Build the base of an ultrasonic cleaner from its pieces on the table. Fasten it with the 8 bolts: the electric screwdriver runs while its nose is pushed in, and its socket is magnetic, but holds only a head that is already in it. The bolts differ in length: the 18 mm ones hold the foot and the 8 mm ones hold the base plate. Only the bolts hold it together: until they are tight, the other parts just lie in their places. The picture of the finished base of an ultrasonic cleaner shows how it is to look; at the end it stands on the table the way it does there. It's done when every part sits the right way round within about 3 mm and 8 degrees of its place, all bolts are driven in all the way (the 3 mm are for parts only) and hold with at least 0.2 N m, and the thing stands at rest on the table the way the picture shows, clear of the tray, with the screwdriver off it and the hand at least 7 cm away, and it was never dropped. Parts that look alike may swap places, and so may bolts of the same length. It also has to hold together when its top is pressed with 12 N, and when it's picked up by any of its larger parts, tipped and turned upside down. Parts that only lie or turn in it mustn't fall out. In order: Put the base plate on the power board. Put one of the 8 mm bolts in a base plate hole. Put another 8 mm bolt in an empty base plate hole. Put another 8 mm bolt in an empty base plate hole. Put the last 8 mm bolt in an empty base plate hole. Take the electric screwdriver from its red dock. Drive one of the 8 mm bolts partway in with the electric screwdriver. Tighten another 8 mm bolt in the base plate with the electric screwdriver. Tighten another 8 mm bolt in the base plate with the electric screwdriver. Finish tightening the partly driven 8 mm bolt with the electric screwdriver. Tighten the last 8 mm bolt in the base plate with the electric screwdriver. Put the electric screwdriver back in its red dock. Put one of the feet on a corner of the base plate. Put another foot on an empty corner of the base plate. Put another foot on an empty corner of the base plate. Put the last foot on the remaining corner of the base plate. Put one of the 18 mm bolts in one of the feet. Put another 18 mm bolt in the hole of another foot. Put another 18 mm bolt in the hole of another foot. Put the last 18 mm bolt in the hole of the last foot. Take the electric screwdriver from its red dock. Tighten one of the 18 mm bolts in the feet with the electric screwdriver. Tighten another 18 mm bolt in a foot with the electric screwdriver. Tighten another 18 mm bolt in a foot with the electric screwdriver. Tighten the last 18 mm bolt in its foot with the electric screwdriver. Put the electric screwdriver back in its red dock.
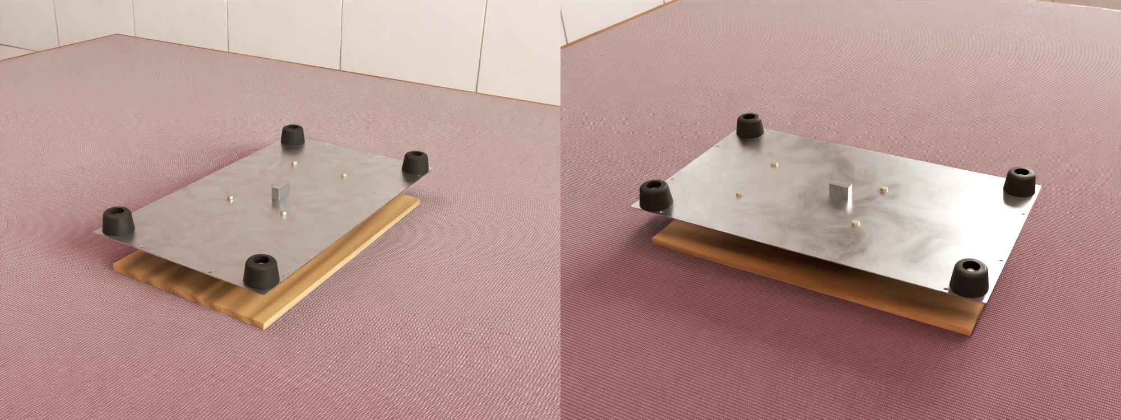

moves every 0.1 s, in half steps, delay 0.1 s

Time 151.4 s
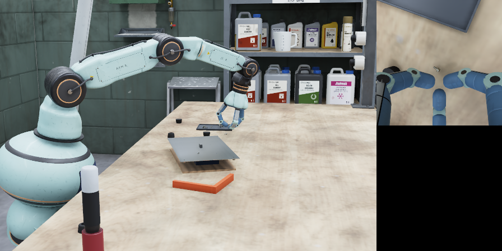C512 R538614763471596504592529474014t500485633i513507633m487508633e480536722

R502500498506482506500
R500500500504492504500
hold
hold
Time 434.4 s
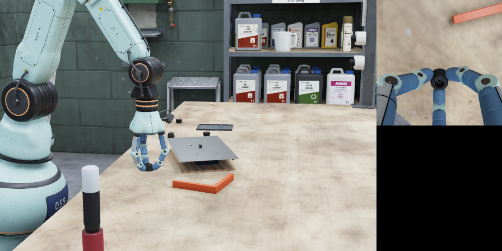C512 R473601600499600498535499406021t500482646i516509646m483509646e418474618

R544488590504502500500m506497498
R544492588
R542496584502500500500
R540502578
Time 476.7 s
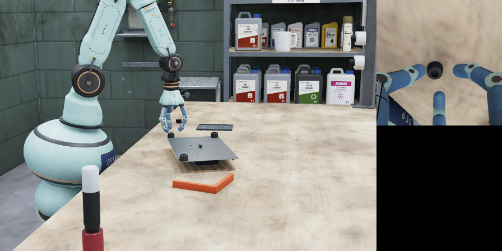C512 R481614756500600500534499406044t500470646i526515646m474515647e442475739

R494522506
R498516502
R500510500
R502504498
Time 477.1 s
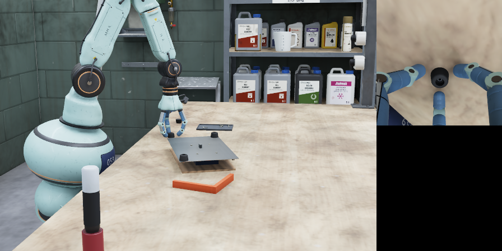C512 R481617756500600500534500406044t500470646i526515646m474515647e446477740

hold
R500500500
Rt500505500i496498500m504498500
hold
Rm504498500
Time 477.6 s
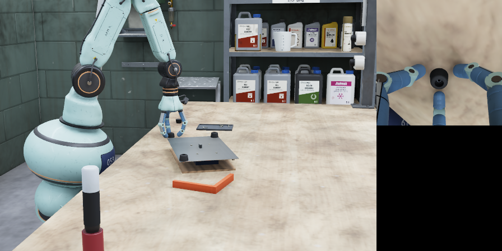C512 R481618756500600500534500406038t500474646i524514646m476514647e446477740

Rt500505500i496498500m504497500
Ri496498500m504497500
Rt500505500i496498500m504497500
Rt500505500i496498500m505498500
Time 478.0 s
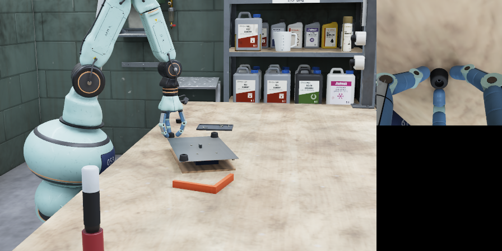C512 R481617756500600500534500406030t500478646i520512646m480511647e446477740

Rt500505500i496498500m505498500
Rt500505500i496498500m505498500
Rt500499500i496497500m500499500
Rt500501499i498498499m503498498
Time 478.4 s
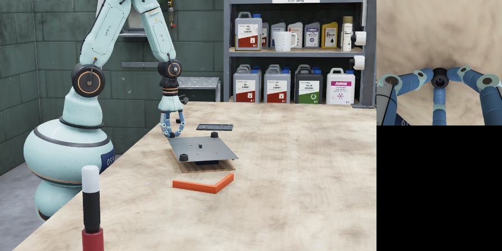C512 R481617756500600500534500406021t500483647i517510647m484510647e446477740

Rt500505498i494496497m507496496
Rm508496496
Rt500506498i494497497
hold
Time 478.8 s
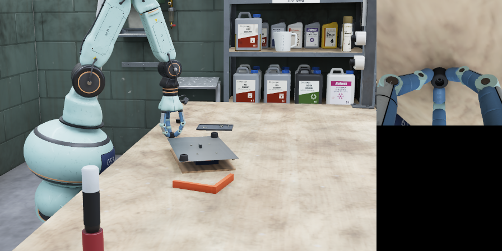C512 R481617756500600500534500406019t500483646i516509646m485509646e446477740

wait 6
R500498500
R500494500
R502486498
R504476490
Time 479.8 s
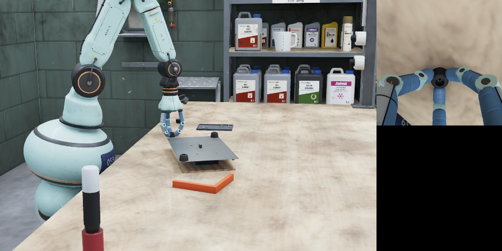C512 R481617756500600500535500406019t500483646i516509646m485509646e444476740

R505468478
R510462460
R511458443
R511458427498500502500
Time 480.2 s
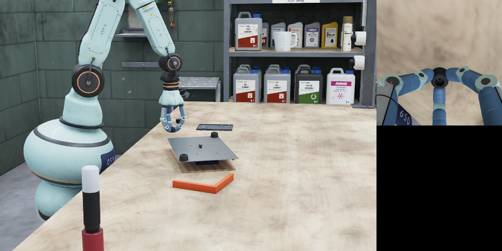C512 R483609750500600500534500406019t500483646i516509646m485509646e436473736

R508460418
R504466416
R496470416
R490476414
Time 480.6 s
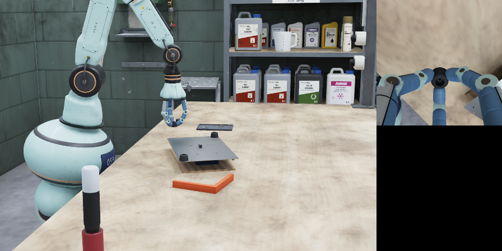C512 R484601732500600500534500406019t500483646i516509646m485509646e428470733

R486486415
R486500417
R486510421
R489518430i494498497
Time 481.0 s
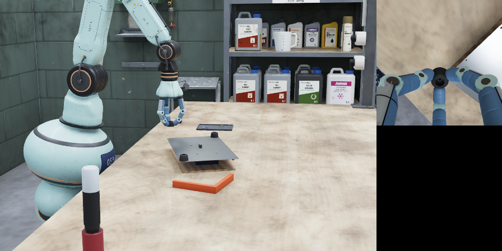C512 R481599714499600500534500406019t500483646i516509646m485509646e428470732

R491520444
R496520462
R499514478
Ri494497498m506497498
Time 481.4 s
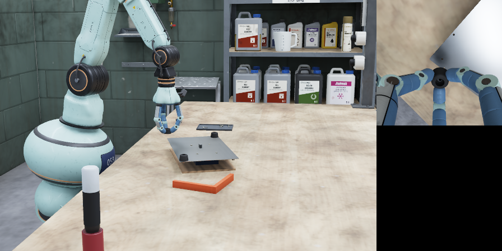C512 R479603703499600500534500406019t500484646i516510646m485509646e433472729

R500502498
hold
Rm507496497
hold
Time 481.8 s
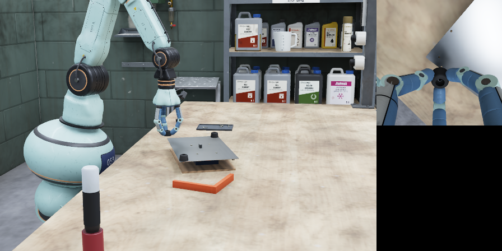C512 R479603703499600499534499406019t500484646i516510646m485509647e433472729

hold
hold
hold
Rm507497497
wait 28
Ri494496497
hold
